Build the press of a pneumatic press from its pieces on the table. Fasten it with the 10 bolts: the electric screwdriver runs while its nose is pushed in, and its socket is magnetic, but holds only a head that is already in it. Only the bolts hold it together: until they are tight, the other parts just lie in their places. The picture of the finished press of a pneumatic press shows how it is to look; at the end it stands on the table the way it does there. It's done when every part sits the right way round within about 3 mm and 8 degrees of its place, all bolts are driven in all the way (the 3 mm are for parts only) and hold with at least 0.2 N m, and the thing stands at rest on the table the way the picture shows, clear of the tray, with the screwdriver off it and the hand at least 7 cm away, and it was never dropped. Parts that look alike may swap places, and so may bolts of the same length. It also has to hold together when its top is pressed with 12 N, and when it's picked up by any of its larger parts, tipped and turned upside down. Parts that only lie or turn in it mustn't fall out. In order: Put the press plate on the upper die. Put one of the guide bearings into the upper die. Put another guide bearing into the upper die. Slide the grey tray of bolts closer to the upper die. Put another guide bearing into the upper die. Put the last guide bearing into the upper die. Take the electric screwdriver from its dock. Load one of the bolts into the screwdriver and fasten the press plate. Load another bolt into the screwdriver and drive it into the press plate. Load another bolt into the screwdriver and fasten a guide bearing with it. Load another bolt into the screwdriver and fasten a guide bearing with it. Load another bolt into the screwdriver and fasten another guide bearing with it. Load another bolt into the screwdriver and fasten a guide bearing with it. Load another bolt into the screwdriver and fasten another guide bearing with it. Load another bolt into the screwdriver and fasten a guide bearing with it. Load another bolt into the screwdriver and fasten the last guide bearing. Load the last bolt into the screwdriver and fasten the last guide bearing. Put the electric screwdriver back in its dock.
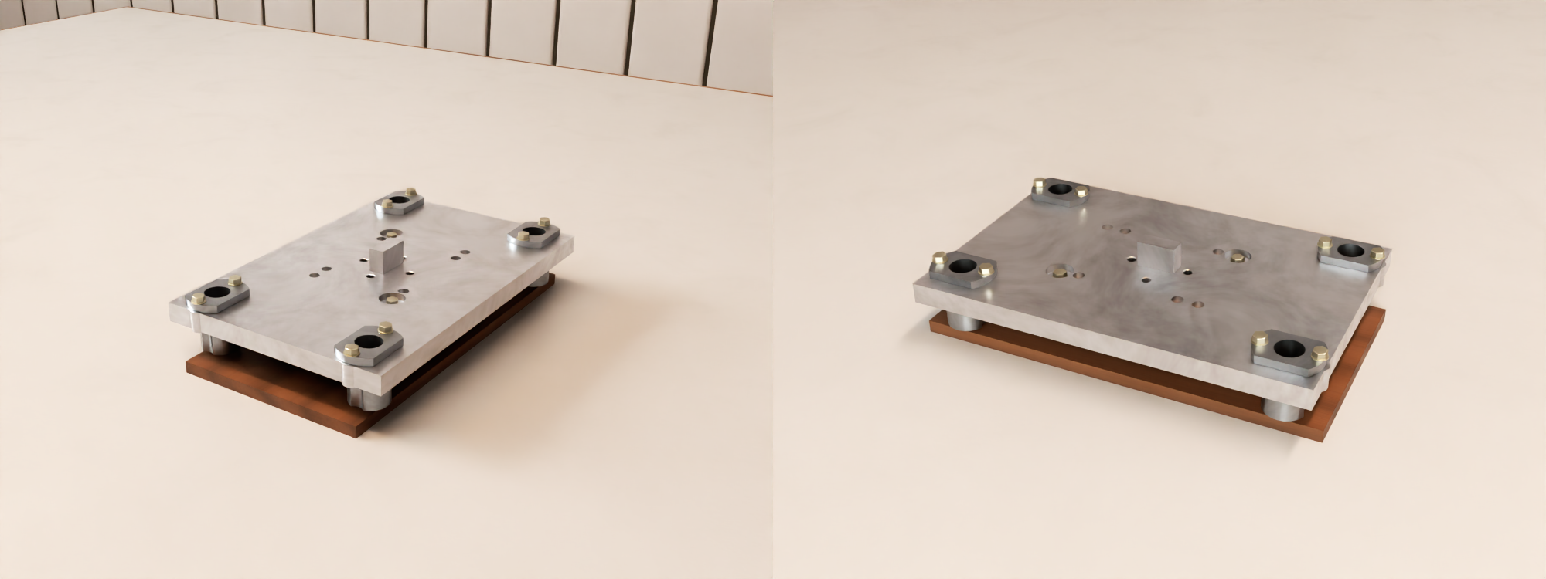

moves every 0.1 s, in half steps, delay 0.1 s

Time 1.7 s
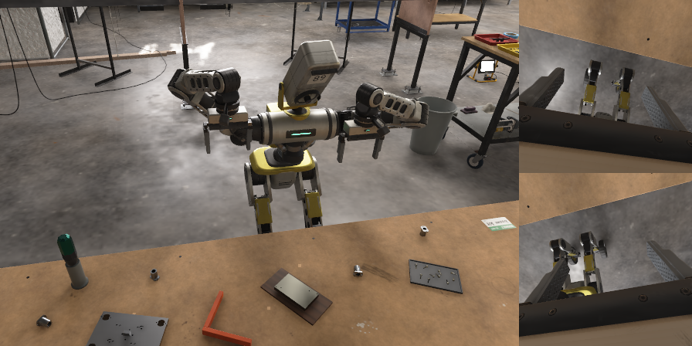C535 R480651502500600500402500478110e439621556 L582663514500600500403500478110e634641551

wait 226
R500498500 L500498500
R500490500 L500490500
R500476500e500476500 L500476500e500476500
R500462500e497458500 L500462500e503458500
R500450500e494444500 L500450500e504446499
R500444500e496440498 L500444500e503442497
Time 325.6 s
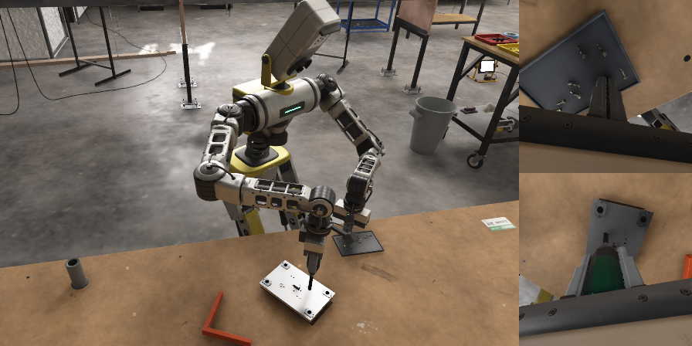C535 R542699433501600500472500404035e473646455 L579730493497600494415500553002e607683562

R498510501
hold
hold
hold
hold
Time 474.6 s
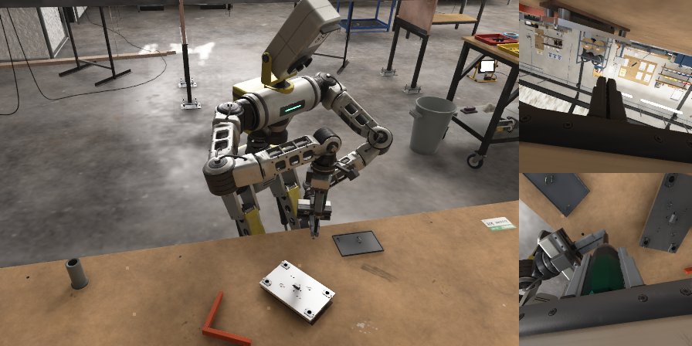C535 R549681474502600499472500404035e480641455 L549709474494511401600500494002e610669554

hold
hold
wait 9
L500500500500500500514
L500500500500500500512
hold
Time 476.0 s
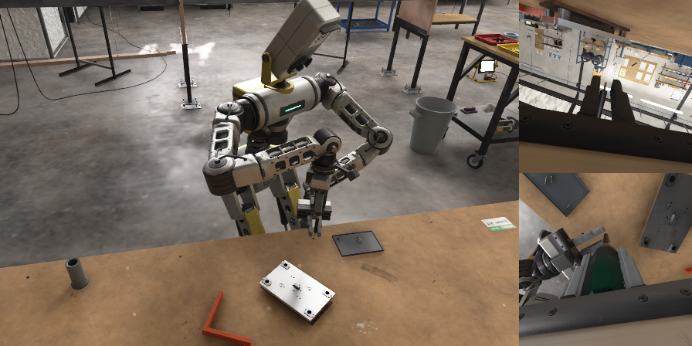C535 R549681474502600500472501404035e480641455 L549709474494511401600500494015e610669554

hold
hold
R501486492
R500476482
R499472477
R497476481
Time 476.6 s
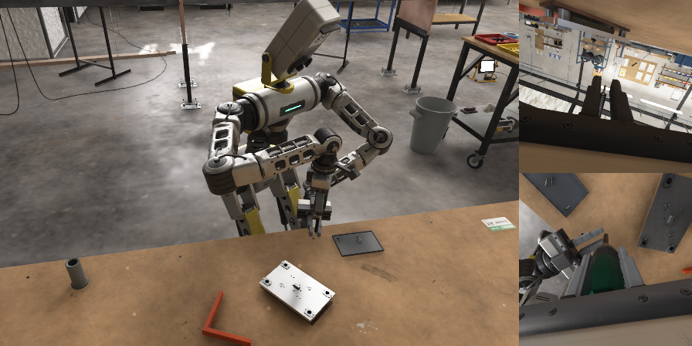C535 R549678472502600500472501404035e480640455 L549709474494511401600500494014e610669554

R498480486
R499484490
R500490494
hold
hold
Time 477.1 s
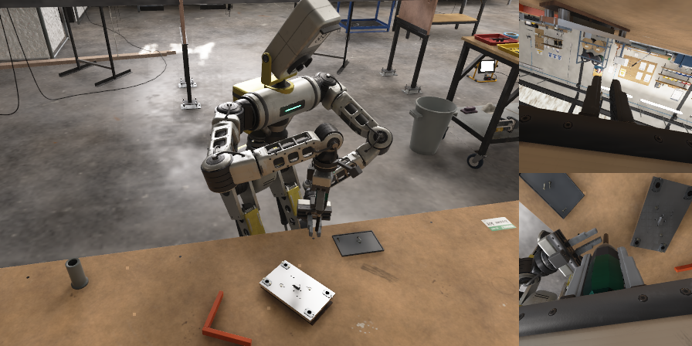C535 R549674469502600500472501404035e479639455 L549709474494511401600500494014e610669554

hold
hold
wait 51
R499500493 L501500502501500504500
R498504476 L504502502507496515500
R495510454e484498500 L508504503516492531500
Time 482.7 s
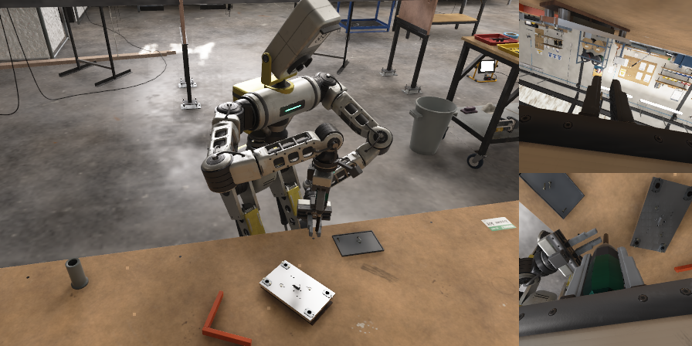C535 R549675467502600500472501404035e479639455 L549709474494512401600503495014e610669555

R493514430 L515506505522488547500
R491518413 L516510507527484556500
R490520406 L515512508528482560500
R489518404 L515508508528480560500e515504521
R489518404 L516508510528476560500
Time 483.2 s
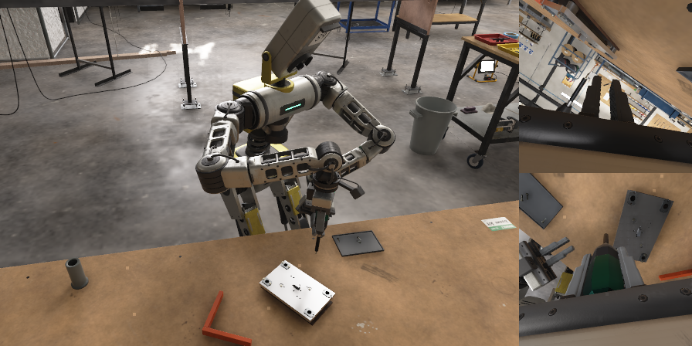C535 R546679447502600500472501404035e475640455 L552711475497532405587547513014e614671561

R490520406 L516506507529474559500
R490520406 L516508507528470558500
R490520408 L516508510528468555500
R491518413 L515508511528464555500
R493516427 L518508508529462552500e500506506
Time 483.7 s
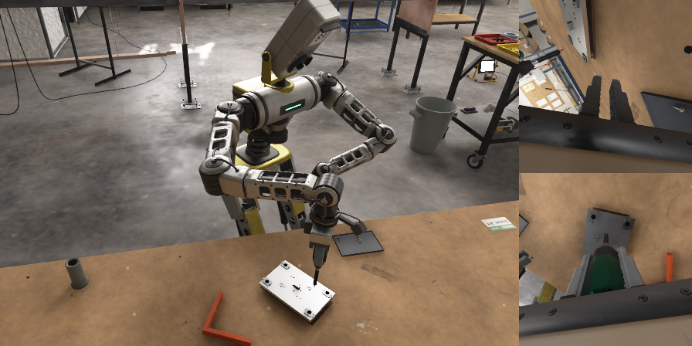C535 R543686421502600500472501404035e480642455 L557713478498555417544575549014e616673566

R496514449497500500500 L516508510529460549500
R498514470 L518506511527456548500
R498514486499500498500 L516506513528454545500
R499514493 L516506510528452542500
R500512497 L516506510527450540500
